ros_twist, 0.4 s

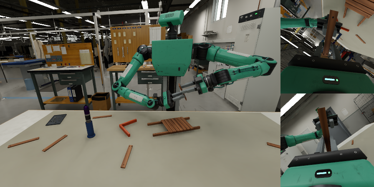R 493 111 215, 3 91 42, 87 18 -46, 19. L 516 113 259, 0 -93 -38, 87 18 -47, 32. Base. Camera 1326 107 515, -90 -29 -33, -30 95 -4

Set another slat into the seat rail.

right_twist: {linear: {x: -0.001, y: -0.007, z: -0.010}, angular: {x: -0.01, y: -0.10, z: 0.04}}
right_gripper: {position: 0.000}
left_twist: {linear: {x: 0.001, y: 0.027, z: 0.010}, angular: {x: 0.00, y: 0.00, z: 0.00}}
left_gripper: {position: 0.032}
cmd_vel: {linear: {x: 0.000, y: 0.000}, angular: {z: 0.000}}
